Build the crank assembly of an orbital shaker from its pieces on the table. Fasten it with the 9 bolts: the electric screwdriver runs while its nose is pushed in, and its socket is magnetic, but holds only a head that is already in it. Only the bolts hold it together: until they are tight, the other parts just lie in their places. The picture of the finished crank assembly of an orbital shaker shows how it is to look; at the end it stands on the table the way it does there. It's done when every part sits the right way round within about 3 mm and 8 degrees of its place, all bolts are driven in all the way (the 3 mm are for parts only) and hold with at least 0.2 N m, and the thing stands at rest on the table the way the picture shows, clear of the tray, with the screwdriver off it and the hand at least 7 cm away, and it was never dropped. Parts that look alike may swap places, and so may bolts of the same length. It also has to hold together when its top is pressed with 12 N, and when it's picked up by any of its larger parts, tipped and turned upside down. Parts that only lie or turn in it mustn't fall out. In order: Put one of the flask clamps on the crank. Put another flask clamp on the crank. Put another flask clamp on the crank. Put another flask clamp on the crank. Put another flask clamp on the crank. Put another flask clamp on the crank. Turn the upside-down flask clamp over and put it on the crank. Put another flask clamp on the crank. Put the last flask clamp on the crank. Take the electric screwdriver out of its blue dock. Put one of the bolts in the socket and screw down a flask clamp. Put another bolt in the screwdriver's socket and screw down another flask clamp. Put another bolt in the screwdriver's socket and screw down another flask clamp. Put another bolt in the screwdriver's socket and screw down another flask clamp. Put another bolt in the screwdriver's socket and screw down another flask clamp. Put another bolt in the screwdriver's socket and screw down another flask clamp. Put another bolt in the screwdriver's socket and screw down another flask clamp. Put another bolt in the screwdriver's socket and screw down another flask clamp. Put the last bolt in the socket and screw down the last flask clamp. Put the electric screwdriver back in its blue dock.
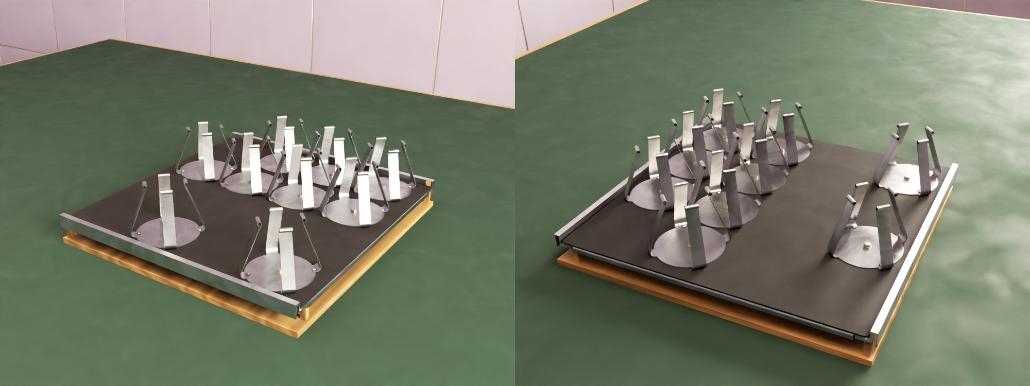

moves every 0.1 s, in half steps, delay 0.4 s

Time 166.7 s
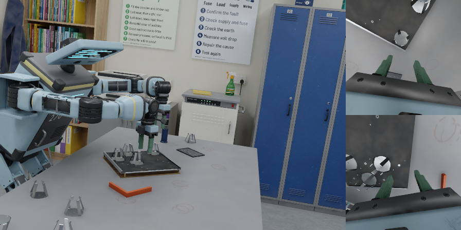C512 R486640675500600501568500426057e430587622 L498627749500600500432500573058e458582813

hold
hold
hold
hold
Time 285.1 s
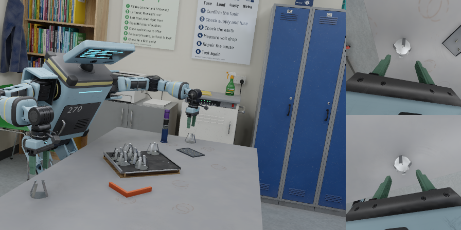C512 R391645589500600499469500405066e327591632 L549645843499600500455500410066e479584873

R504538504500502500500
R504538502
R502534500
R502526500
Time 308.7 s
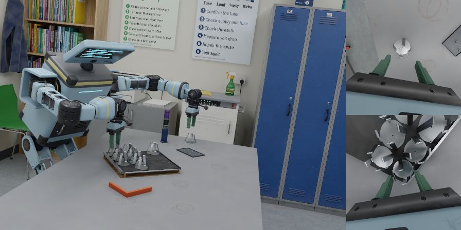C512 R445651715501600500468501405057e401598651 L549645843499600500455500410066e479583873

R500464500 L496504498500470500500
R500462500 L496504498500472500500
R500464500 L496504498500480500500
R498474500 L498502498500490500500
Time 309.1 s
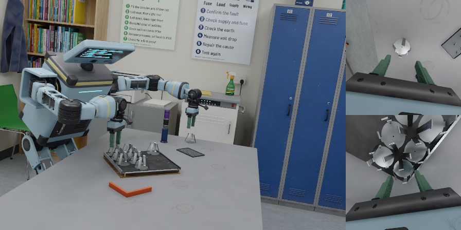C512 R445649715501600500468501405057e401597651 L549645843499600500462500407066e479583873

R498484500
hold
hold
R500500500
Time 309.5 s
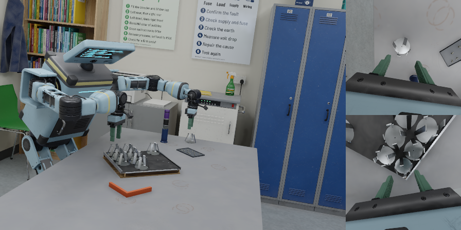C512 R445641715502600500468501405057e402593651 L548646842499600500479500402066e479583873

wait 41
L502504500500504500500
L504508500500510500500
L508518503500516500500
L509526507500522500500
L509534507500526500500
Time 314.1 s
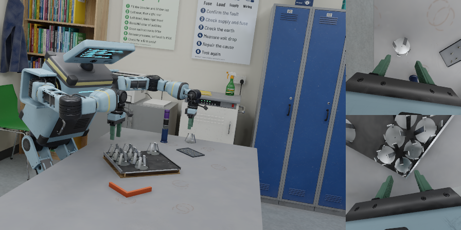C512 R445640715501600500468501405057e402592651 L548646842499600500480500402066e479583873

L511536507500524500500
L507534505500516500500
L502528500
L500518498
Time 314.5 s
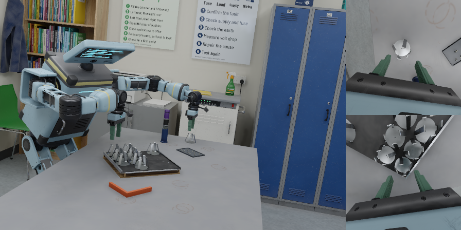C512 R445640715501600500468501405057e402592651 L550649843499600500469500405066e480583872

L500512498
hold
hold
hold
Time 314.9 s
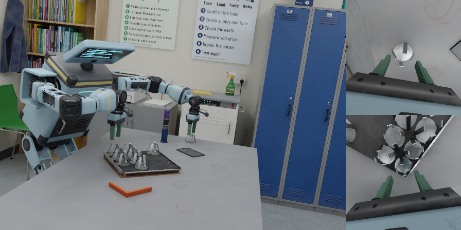C512 R445640715501600500468501405057e402592651 L551656844499600500457500410066e482585870

hold
hold
hold
hold
hold
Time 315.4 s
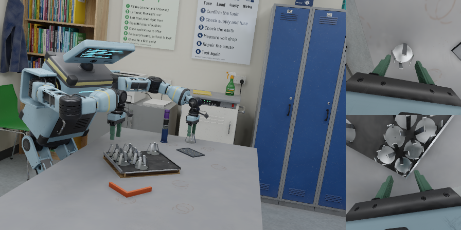C512 R445640715501600500468501405057e402592651 L551658843499600500457500409066e482585870

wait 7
L500500500500500500460
L500500500500500500460
L500500500500500500460
L500500500500500500460
L500500500500500500490
L500494500500500500490
L500484502500500500490
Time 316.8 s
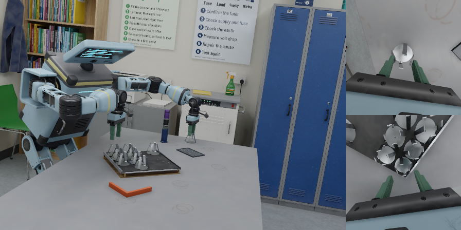C512 R445640715501600500468501405057e402592651 L551658844499600500458500409043e482585870

L502468500
L500452500
L498438500
L498430500
L495434491
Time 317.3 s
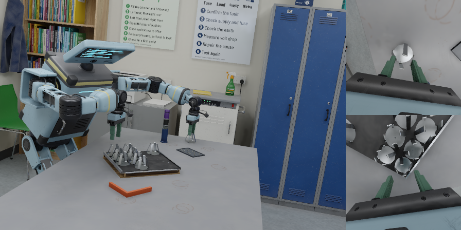C512 R445640715501600500468501405057e402592651 L551656844499600500457500409043e482585871

L493444475
L485460452e505482493
L478474429500498500500
L472488414
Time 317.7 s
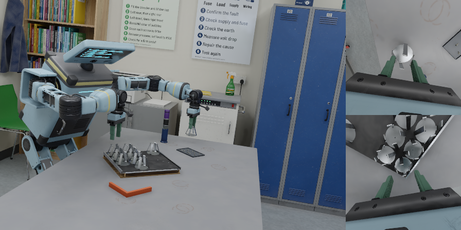C512 R445640715501600500468501405057e402592651 L551644844499600500457500410042e480583872

L467496406500498500500
L465496401500498500500e519486474
L464498397500498502500
L466500393498498502500
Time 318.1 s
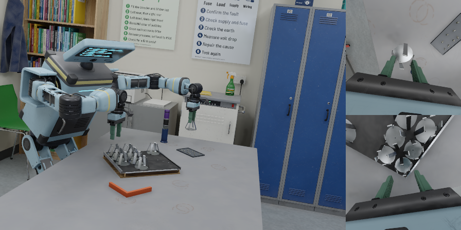C512 R445640715502600500468501405057e402591651 L548634834500600500458500409043e481580871

R500502500 L468502392498496500500e530484451
Re506504499 L470498396
L472498398500498500500e529480439
L473502402
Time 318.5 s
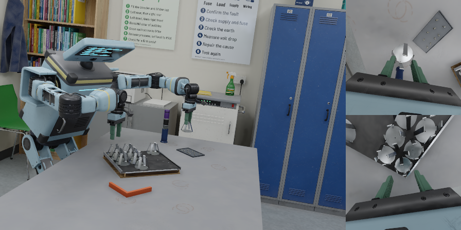C512 R445640715501600500468501405057e402591651 L541633813500600501459501409043e485577865

L475494400498498500500
L469506402500496500500
L469502404e520486428
L469502402500498500500
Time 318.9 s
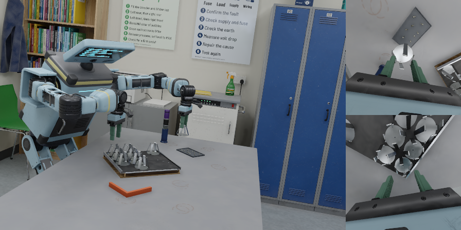C512 R445641715501600500468501405057e402592651 L534635791499600501461501408042e492575854

L471500402
L469498400498498500500
L469498400498496500500e506490412
L470498398
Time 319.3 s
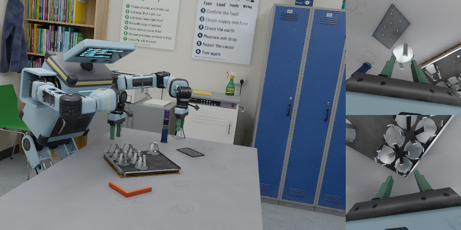C512 R445640715501600500468501405057e402592651 L528634769500600501463501407042e497571839

L468498396500498500500
L468498396500498500500
L470502394500498500500
L473502402498498500500
